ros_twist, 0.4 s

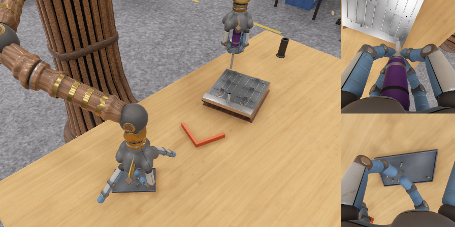R 767 -330 794, 0 0 -100, -100 8 0, 13, tips 0 -16 163, 146 0 158, 0 16 162, -146 0 158. L 602 366 946, 2 -1 -100, -15 -99 1, 20, tips 0 21 177, 22 0 177, 1 -19 177, -17 0 178. Base. Camera 1260 -660 1630, -53 51 -68, 69 72 0

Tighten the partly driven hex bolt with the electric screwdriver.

right_twist: {linear: {x: 0.000, y: 0.000, z: 0.000}, angular: {x: 0.00, y: 0.00, z: 0.00}}
right_gripper: {position: 0.012}
right_thumb: {thumb_x: 0.000, thumb_y: 0.000, thumb_z: 0.000}
right_index: {index_x: 0.000, index_y: 0.000, index_z: 0.000}
right_middle: {middle_x: 0.000, middle_y: 0.000, middle_z: 0.000}
right_ring: {ring_x: 0.000, ring_y: 0.000, ring_z: 0.000}
left_twist: {linear: {x: 0.007, y: -0.008, z: -0.027}, angular: {x: 0.00, y: 0.00, z: 0.00}}
left_gripper: {position: 0.005}
left_thumb: {thumb_x: 0.000, thumb_y: 0.000, thumb_z: 0.000}
left_index: {index_x: 0.000, index_y: 0.000, index_z: 0.000}
left_middle: {middle_x: 0.000, middle_y: 0.000, middle_z: 0.000}
left_ring: {ring_x: 0.000, ring_y: 0.000, ring_z: 0.000}
cmd_vel: {linear: {x: 0.000, y: 0.000}, angular: {z: 0.000}}
